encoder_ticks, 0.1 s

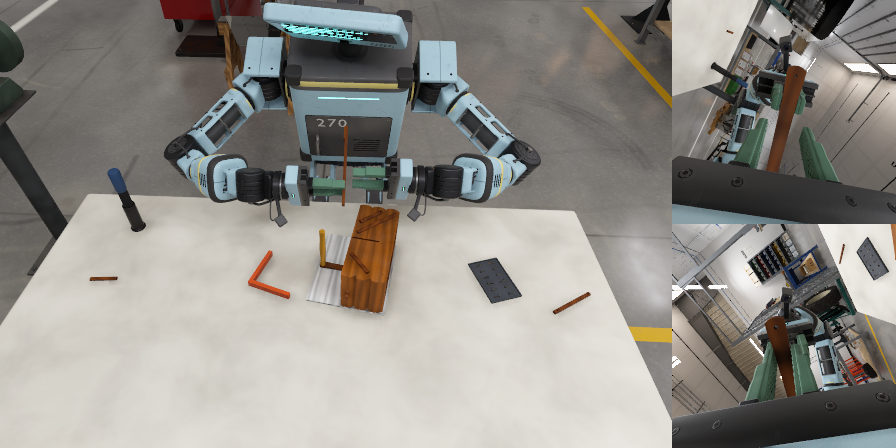R joints 88 39 -60 101 142 -39 47, 506 -8 1146, 0 100 0, -35 0 -94, 19. L joints 85 44 -57 108 141 -38 49, 481 33 1156, 0 -100 0, 34 0 94, 40. Torso joints 439. Base. Camera 1284 26 1823, -70 -4 -71, -5 100 0
3047,2491,1364,3195,3659,1605,2578,19,3016,2551,1405,3272,3651,1611,2607,40,439,0,0,2048

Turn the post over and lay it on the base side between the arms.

3046,2491,1364,3195,3659,1605,2578,15,3024,2535,1395,3269,3639,1623,2616,38,439,0,0,2048
